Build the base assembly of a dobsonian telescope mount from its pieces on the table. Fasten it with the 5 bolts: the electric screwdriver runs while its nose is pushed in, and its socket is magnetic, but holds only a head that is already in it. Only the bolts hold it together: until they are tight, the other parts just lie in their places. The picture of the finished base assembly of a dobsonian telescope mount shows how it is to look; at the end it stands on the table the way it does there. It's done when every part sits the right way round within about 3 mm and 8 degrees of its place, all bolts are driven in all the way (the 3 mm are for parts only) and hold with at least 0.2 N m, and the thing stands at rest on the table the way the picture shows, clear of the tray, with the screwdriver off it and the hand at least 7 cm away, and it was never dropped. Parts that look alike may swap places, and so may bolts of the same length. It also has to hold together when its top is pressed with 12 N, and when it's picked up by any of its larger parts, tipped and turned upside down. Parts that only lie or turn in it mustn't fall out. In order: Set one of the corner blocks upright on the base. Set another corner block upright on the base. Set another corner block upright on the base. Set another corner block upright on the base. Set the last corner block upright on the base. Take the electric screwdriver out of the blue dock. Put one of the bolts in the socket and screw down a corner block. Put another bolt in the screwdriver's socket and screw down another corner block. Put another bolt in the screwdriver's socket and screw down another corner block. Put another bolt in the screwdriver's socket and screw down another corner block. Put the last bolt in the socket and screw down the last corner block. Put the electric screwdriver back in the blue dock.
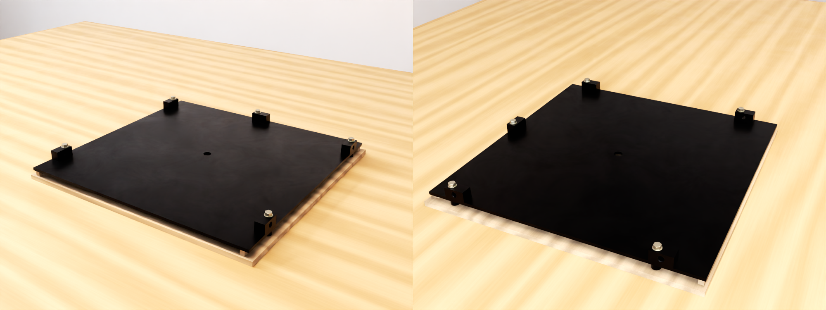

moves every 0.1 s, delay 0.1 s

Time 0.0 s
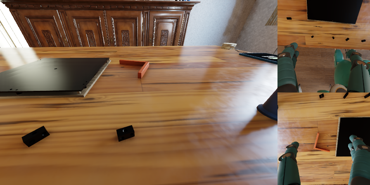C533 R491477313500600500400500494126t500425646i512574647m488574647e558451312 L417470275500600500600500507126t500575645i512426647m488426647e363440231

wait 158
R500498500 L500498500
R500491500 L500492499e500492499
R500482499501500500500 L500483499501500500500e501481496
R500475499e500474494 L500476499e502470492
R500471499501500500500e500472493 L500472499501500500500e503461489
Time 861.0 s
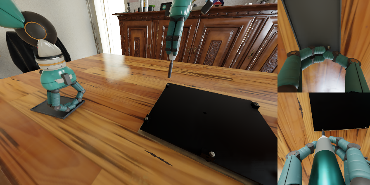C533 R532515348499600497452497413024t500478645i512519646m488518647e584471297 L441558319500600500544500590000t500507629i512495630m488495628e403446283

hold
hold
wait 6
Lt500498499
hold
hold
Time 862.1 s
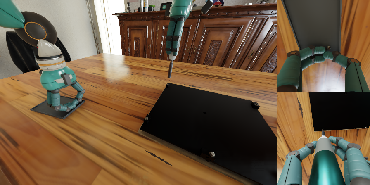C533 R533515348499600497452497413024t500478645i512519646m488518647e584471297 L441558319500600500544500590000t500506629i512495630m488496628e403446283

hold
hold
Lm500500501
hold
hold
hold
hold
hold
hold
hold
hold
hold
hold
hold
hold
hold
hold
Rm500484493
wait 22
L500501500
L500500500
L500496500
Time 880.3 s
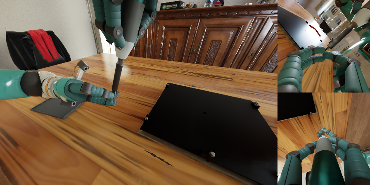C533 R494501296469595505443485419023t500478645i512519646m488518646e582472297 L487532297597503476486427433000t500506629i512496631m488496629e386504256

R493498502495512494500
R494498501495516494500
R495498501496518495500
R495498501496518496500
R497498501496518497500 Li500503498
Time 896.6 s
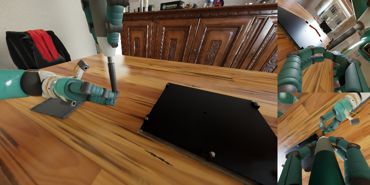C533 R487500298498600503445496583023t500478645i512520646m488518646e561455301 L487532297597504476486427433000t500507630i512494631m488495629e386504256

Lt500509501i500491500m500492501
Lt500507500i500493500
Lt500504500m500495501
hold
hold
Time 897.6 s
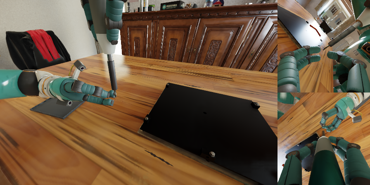C533 R487499298498600503445497583023t500478645i512519646m488518646e561454301 L483532298597503476486427433014t500516630i512485631m488485630e386504255

R500493500 L483502504
R500494500 L488501503
R500496500 L492501502
hold
hold
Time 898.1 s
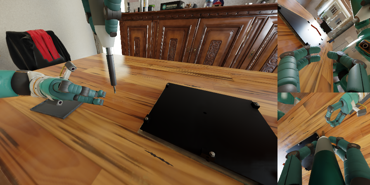C533 R487496298498600503445497584023t500478645i512519646m488518646e561453301 L476533299597503476486427433014t500516630i512485631m488485630e384503254

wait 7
B500500499
B500500497
B500500495
B500500494
B500500493
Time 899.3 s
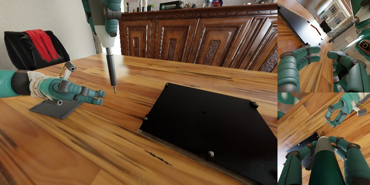C533 R487496298498600503445497584023t500478645i512519646m488518646e561453301 L476533299597503476486427433014t500516630i512485631m488485630e384503254

B500500491
B500500489
B500500488
B500500487
B500500486
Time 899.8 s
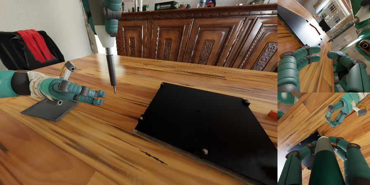C533 R487498295498600503445497583023t500478645i512519646m488518646e561455298 L476535297597503476486427433014t500516630i512485631m488485630e384505251

B500500486
B500500485
B500500484
B500500483
B500499483
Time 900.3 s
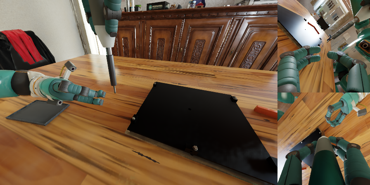C533 R488499298498600503446497584023t500478645i512519646m488518646e562455300 L477535299597503475485427434014t500516630i512485631m488485630e385505255

B500499483
B500500482
B500500482
L499500500 B500500483
B500500484
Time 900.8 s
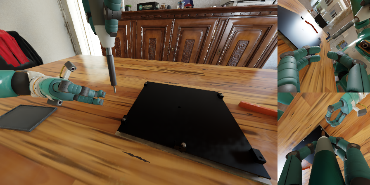C533 R488500299498600503445497583023t500478645i512519646m488518646e562456302 L477536300597503476486427433014t500516630i512485631m488485630e385506255

B500500484
B500500485
B500500486
B500500487
B500500487
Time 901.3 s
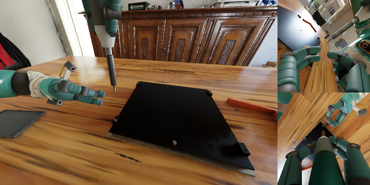C533 R483497303498600503444497583023t500478645i512519646m488518646e557454307 L472534304597503477487427433014t500516630i512485631m488485630e381504257

B500500488
B500500490
B500500492
B500500493
B500500495
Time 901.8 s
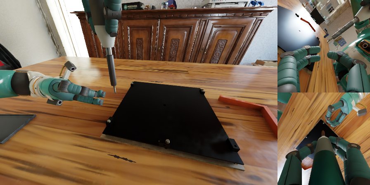C533 R487499300498600503445497584023t500478645i512519646m488518646e561456303 L476536301597503476486427434014t500516630i512485631m488485630e384506256

B500500496
hold
hold
B500500499
B500500497
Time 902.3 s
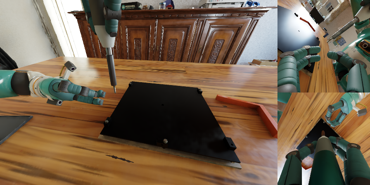C533 R487499300498600503445497584023t500478645i512519646m488518646e561456303 L476536301597503476486427433014t500516630i512485631m488485630e384506256

B500500495
B501500494
B501500493
B500500491
B500500490
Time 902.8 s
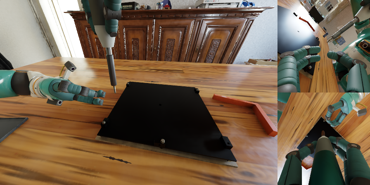C533 R488497298498600503445497583023t500478645i512519646m488518646e562454301 L477534299597503476486427433014t500516630i512485631m488485630e385504253

B500500489
B500499487
R500499500 B500499486
B500500485
B500500485
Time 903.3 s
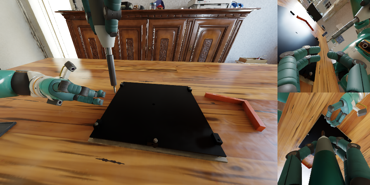C533 R487497300498600503445497584023t500478645i512519646m488518646e561454303 L476534302597503476486427434014t500516630i512485631m488485630e384504256

B500500484
B500500483
B500500483
B500500483
B500500483
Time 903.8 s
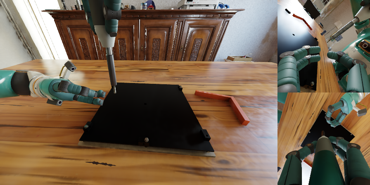C532 R488495299498600503444497583023t500478645i512519646m488518646e562451303 L478531300597503477487427433014t500516630i512485631m488485630e386501253

B500500483
B500500483
B500500483
B500500484
B500500485
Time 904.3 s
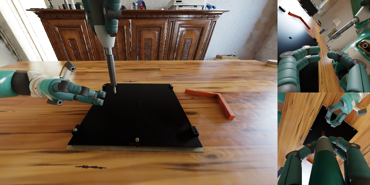C533 R485503298498600503446497584023t500478645i512519646m488518646e559459301 L474539300597503475486427434014t500516630i512485631m488485630e381509254

B500500485
B500500486
B500500488
B500499489
B500499490
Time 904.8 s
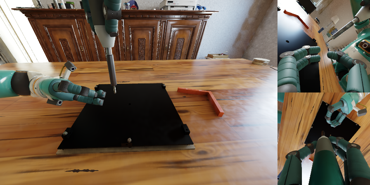C533 R488499298498600503445497583023t500478645i512519646m488518646e562456302 L478536300597503477487427433014t500516630i512485631m488485630e386506253

B500500492
B500500493
B500500494
B500500496
hold
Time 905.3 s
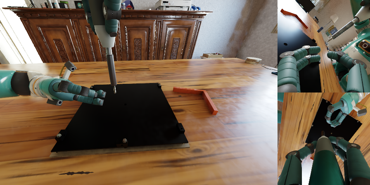C533 R489498298498600503444497583023t500478645i512519646m488518646e563454302 L478534299597503477487427433014t500516630i512485631m488485630e387504252

B500500499
B500500498
B500500497
B500500496
B500500494
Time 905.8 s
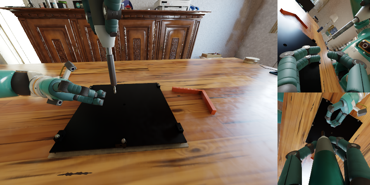C533 R489498298498600503444497583023t500478645i512519646m488518646e563454302 L478534299597503477487427433014t500516630i512485631m488485630e387504252

B500500493
B500500491
B500500490
B500500489
B500500487
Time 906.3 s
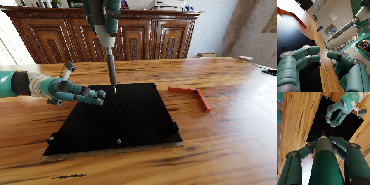C533 R487499301498600503445497583023t500478645i512519646m488518646e561455305 L476535302597503477487427433014t500516630i512485631m488485630e384505256

B500500486
B500500485
B500500485
B500500484
B500500483
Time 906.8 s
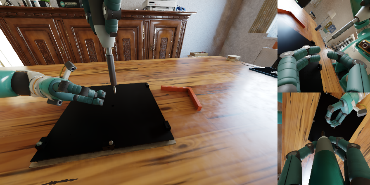C533 R489498304498600503444497583023t500478645i512519646m488518646e563455308 L478535305597503477487427433014t500516630i512485631m488485630e386505257

B500500483
B500500483
B501500483
B501500483
B500500483
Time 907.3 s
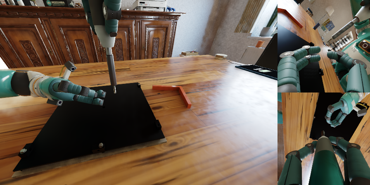C533 R486498297498600503445497584023t500478645i512519646m488518646e561455300 L475535298597503476486427433014t500516630i512485631m488485630e383505253

B500499483
B500499484
B500500485
B500500485
B500500486
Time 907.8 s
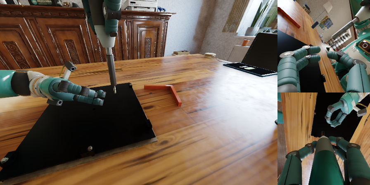C533 R488498299498600503445497584023t500478645i512519646m488518646e561454302 L477534301597503476486427433014t500516630i512485631m488485630e384504254

B500500488
B500500489
B500500490
B500500492
B500500493
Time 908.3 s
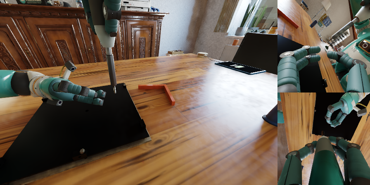C533 R487499295498600503444497583023t500478645i512519646m488518646e561455299 L476536296597503477487427433014t500516630i512485631m488485630e384506250

B500500494
B500500496
hold
hold
B500500498
B500500496
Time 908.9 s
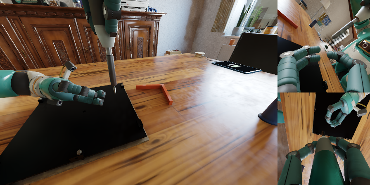C533 R486499295498600503444497583023t500478645i512519646m488518646e561455299 L476536296597503477487427433014t500516630i512485631m488485630e384506250

B500500494
B500500492
B500500490
B500500489
B500500487
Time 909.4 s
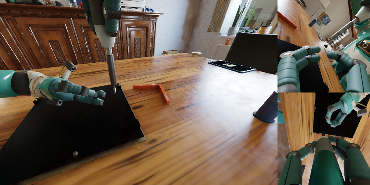C533 R487498297498600503446497584023t500478645i512519646m488518646e561454300 L476535299597503475485427434014t500516630i512485631m488485630e383505255

B500500486
B500500485
B500500484
B500500483
B500499483
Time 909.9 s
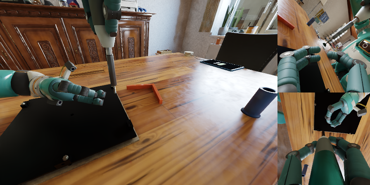C532 R488499295498600503446497584023t500478645i512519646m488518646e563455298 L478535297597503475485427434014t500516630i512485631m488485630e385505253

B500499483
B500500483
B500500484
B500500485
B500500486
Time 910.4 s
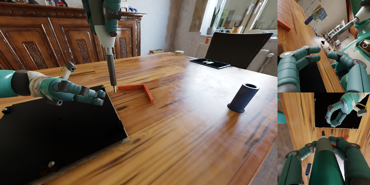C533 R486498298498600503444497583023t500478645i512519646m488518646e560455302 L475535300597503477487427433014t500516630i512485631m488485630e384505253

B500500487
B500500489
B500500491
B500500493
B500500494
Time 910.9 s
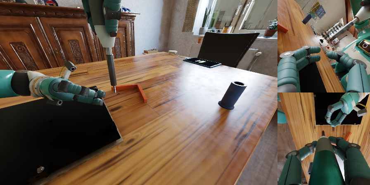C533 R487498298498600503444497583023t500478645i512519646m488518646e562454302 L477534300597503477487427433014t500516630i512485631m488485630e385504253

hold
B500500499
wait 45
Rm500485494
hold
hold
hold
hold
hold
hold
hold
hold
hold
hold
hold
hold
hold
hold
hold
hold
hold
hold
hold
hold
hold
hold
hold
hold
hold
hold
hold
hold
hold
hold
hold
hold
R500500499 L499499500
R499504498 L496498500501500503500
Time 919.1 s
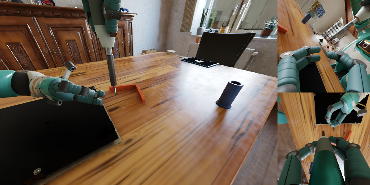C533 R487498298498600503444497583024t500478645i512519646m488518646e561454302 L476534300597503477487427433014t500516630i512485631m488485630e385504253

R497509495500501500500 L491495500502500507500
R495517492500502500500 L482489500503500512500
R493524489500502500500 L473484500504500517500
R492529488 L466480501505500523500
R494529490500501500500 L461478501506500527500
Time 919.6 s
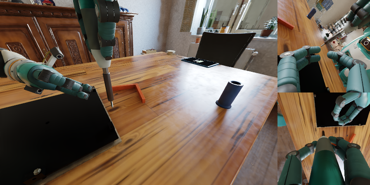C533 R485505295498600503446497584023t500478645i512519646m488518646e559458303 L469530300595521478500428430014t500516630i512485631m488485630e378493252

R496524493500501500500 L458475500507500529500
R498516496500501500500 L459475500507501529500
R499510498 L459475501507501529500
R500505500 L459476500507500529500e495456489
R500501500 L460476500507500528500
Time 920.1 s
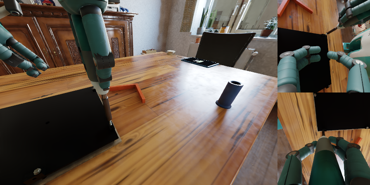C533 R483518292499600503447497585023t500478645i512519646m488518646e557465303 L443517300566573485537450422014t500516630i512485631m488485630e369464246

L460475500507501528500
L460475500507501529500
L461478500506500528500
L467481500505500525500
L473484500504500521500
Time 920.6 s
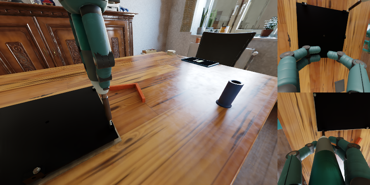C533 R483517292499600503447497585023t500478645i512519646m488518646e557466303 L420504300520598496555485418014t500516630i512485631m488485630e368448240

L481489500503500515500
L488494500502500509500
R500499500 L494498500501501504500
hold
hold
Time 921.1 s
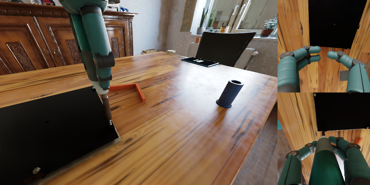C533 R483517292499600503447497585023t500478645i512519646m488518646e557466303 L412500300501600500556500417014t500516630i512485631m488485630e368445240

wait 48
R500500500
R501502500
R501503500
R501502500
R500502500
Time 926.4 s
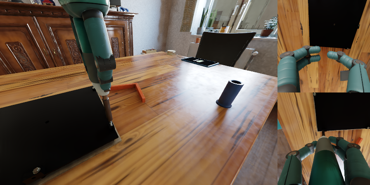C533 R483518292499600503447497585023t500478645i512519646m488518646e558466303 L412500300501600500556500417014t500516630i512485631m488485630e368445240

R500502500
R500502500
R500501500
R500500500
hold
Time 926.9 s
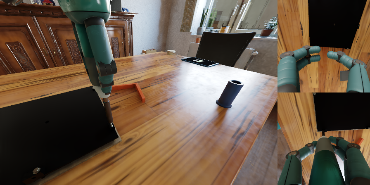C533 R483520292499600503447497585023t500478645i512519646m488518646e558467303 L412500300501600500556500417014t500516630i512485631m488485630e368445240

hold
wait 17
R500500500
R500502500
R500503499
R500503499
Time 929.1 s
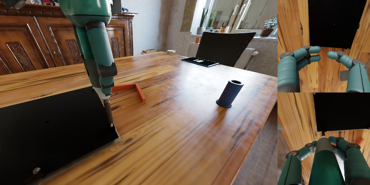C533 R483521292499600503447497585023t500478645i512519646m488518646e558467303 L412500300501600500556500417014t500516630i512485631m488485630e368445240

R500503500
R500502500
R500501500
R500501500
R500501500
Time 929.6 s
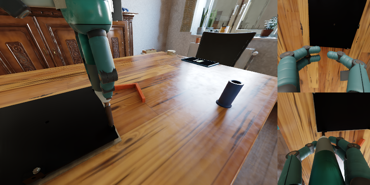C533 R483522292499600503447497585023t500478645i512520646m488518646e558469303 L412500300501600500556500417014t500516630i512485631m488485630e368445240

R500501500
hold
hold
hold
hold
hold
L500499500
R500501500
hold
hold
L500500500
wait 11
R500502500
R500503500
R500503500
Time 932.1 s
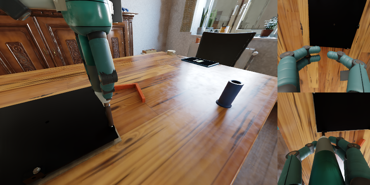C533 R483523292499600503447497585023t500478645i512519646m488518646e558469303 L412500300501600500556500417014t500516630i512485631m488485630e368445240

R500503500
R500503500
R500503500
R500504500
hold
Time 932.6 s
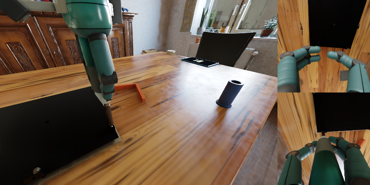C533 R483523292499600503447497585023t500478645i512519646m488517646e558469303 L412500300501600500556500417014t500516630i512485631m488485630e368445240

hold
hold
R500504500
hold
hold
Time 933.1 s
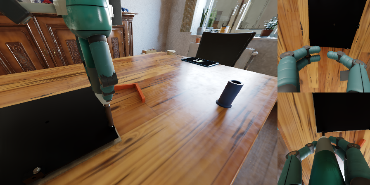C533 R483524292499600503447497585023t500478645i512519646m488517646e558469303 L412500300501600500556500417014t500516630i512485631m488485630e368445240

hold
hold
hold
hold
hold
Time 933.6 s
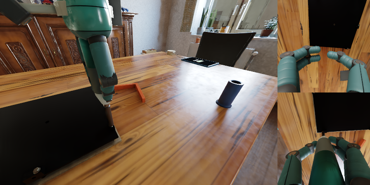C533 R483524292499600503447497585023t500478645i512519646m488517646e558469303 L412500300501600500556500417014t500516630i512485631m488485630e368445240

Re500519496
hold
hold
hold
hold
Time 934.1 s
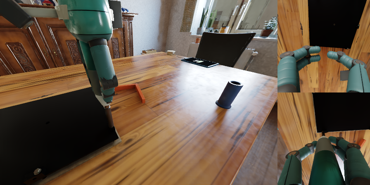C533 R483524292499600503447497585023t500478645i512519646m488517646e557475302 L412501300501600500556500417014t500516630i512485631m488485630e368446240

R501503500
hold
R500504500
hold
hold
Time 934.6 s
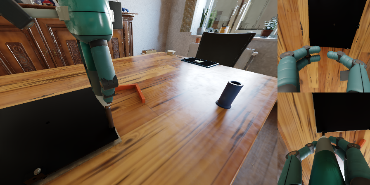C533 R483525292499600503447497585023t500478645i512519646m488517646e558475302 L412501300501600500556500417014t500516630i512485631m488485630e368445240

R501504500
hold
hold
R500504500
hold
